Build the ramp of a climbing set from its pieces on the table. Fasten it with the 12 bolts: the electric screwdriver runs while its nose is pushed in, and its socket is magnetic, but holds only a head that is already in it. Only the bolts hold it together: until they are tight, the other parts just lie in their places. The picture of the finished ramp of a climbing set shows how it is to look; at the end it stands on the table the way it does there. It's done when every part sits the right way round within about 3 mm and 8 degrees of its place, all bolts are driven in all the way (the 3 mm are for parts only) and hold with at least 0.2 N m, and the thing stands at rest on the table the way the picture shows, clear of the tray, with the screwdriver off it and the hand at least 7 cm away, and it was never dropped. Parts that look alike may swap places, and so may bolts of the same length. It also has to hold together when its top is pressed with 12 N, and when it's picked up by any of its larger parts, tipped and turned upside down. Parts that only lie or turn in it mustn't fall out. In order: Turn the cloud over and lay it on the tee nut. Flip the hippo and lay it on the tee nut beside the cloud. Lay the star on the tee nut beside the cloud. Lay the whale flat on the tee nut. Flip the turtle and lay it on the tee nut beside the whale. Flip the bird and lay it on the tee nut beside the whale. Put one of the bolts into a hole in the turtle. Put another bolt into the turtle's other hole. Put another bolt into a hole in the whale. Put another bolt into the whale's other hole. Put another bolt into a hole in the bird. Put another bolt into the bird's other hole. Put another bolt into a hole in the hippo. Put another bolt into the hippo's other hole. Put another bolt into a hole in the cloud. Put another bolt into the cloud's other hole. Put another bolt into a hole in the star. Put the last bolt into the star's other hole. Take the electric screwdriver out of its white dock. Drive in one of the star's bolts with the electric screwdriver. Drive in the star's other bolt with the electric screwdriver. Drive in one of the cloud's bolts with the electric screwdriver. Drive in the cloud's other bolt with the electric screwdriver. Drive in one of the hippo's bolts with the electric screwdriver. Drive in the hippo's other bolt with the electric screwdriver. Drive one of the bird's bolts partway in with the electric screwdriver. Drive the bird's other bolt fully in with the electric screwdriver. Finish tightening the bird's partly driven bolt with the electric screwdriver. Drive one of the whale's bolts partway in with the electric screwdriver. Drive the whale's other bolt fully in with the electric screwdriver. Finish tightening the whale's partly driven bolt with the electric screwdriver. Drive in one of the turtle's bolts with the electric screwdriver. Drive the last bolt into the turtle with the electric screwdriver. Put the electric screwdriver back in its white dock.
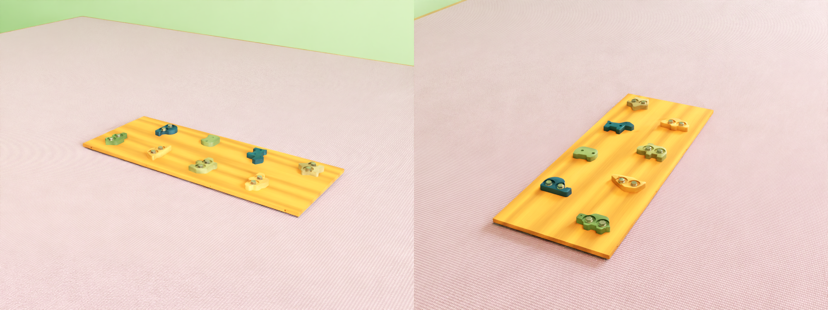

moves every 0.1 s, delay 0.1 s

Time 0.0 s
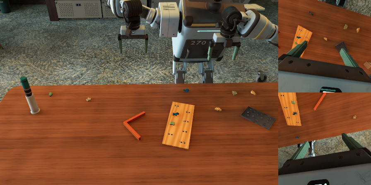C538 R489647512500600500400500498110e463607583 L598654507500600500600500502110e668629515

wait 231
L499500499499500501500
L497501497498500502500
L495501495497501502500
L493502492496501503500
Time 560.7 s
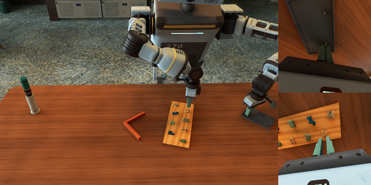C538 R561711486500600500524500597013e491624490 L640723481496600507411500455001e692636527

hold
hold
L500500499500500500507
hold
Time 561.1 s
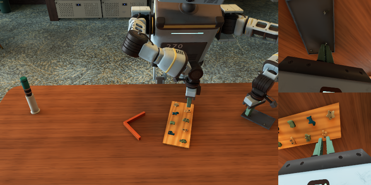C538 R561711486500600500524500597013e491624490 L640723481496600507411500455002e692636527

L500500500
hold
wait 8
L500500500500500500490
R500499499 L500496500
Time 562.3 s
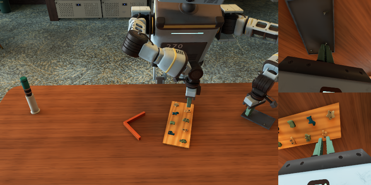C538 R561711486500600500524500597013e491624490 L640723480496600507411500455002e691636527

R499498498500499498500 L500492499
R497497497500498496500 L498486499500502501500
R495496495500498495500e485497502 L494482499500506503500
R495495494500497494500 L486484498499512505500
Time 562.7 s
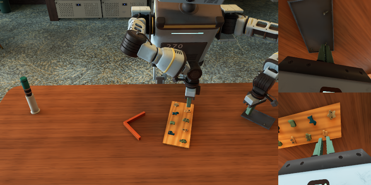C538 R561711485502600500523500597013e489624490 L640721480496600507411500455002e692635527

R496495494500497493500 L479489496498518507500
R495496494500497493500 L474495497497522509500
R495494493500497493500 L471494496495524510500
R495494494500497494500 L470496497494524510500
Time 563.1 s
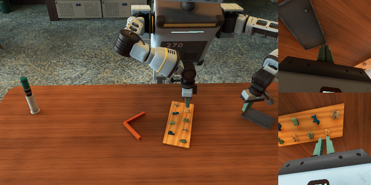C538 R559708482513599500518498598013e481623491 L632714479488599507403489479002e691633526

R495494495500497494500 L470497496494524510500
R495494495500497493500 L470497495493524510500
R495495495499497493500 L470496495492524510500
R495495494499497494500 L470496496491524510500
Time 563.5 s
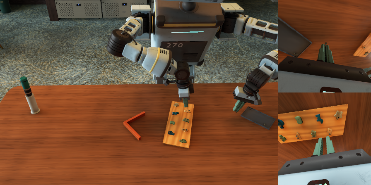C538 R556706480522597501513496599013e473625493 L619713477475597505405475517002e688635523

R495494494499498494500 L471496496491524510500
R495494494500498493500 L472497496490523509500e494504491
R495495493500497493500e484505505 L472496495489523509500
R495494494499497494500 L470495496489523509500
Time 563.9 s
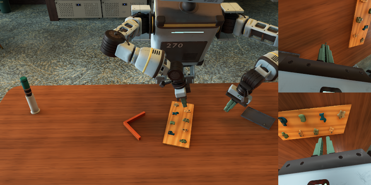C538 R555703478531595500510497599013e466627496 L608711476464593503419467549002e685638519

R496491493498497494500 L470493495488522509500
R495495494499497493500 L471496496487521509500
R495495494500498493500 L471496495486521509500e491507492
R495494495500498494500 L470496495485521509500
